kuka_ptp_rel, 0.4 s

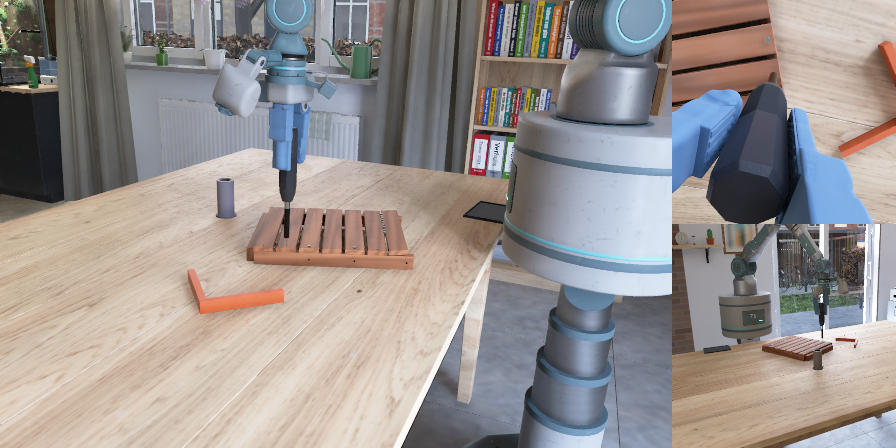R joints -30 43 101 -2 35 34, 525 280 195, 3 1 -100, 6 100 1, 29. Torso joints 285. Base. Camera 65 1122 405, 37 -87 -32, -92 -40 3

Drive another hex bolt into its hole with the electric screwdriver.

PTP_REL {A1 -0.02, A2 0.30, A3 -0.05, A4 -0.01, A5 -0.25, A6 0.03}
GRIP(0.0)
